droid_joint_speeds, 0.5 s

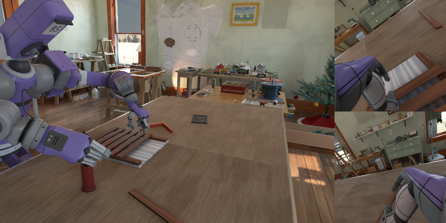R joints 113 67 -74 104 91 -36 61, 605 -177 969, 10 78 -62, 99 -13 -1, 23, tips 16 20 107, 17 73 108, 7 44 74, -10 40 66. L joints 85 73 -52 129 60 -77 52, 464 255 842, -12 -3 -99, -99 3 12, 15, tips 17 -26 107, 17 -68 108, 6 -44 74, -10 -40 66. Torso joints 306. Base. Camera 960 -598 1237, -36 88 -29, 92 39 2

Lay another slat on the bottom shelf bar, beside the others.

[0.00, 0.00, 0.00, 0.00, 0.00, 0.00, 0.00, 0.76, 0.000, 0.000, 0.000, 0.000, 0.000, 0.000, 0.000, 0.000, 0.000, 0.000, 0.000, 0.000, 0.00, 0.00, 0.00, 0.00, 0.00, 0.00, 0.00, 0.84, 0.000, 0.000, 0.000, 0.000, 0.000, 0.000, 0.000, 0.000, 0.000, 0.000, 0.000, 0.000, 0.000, 0.014, 0.015, 0.254]
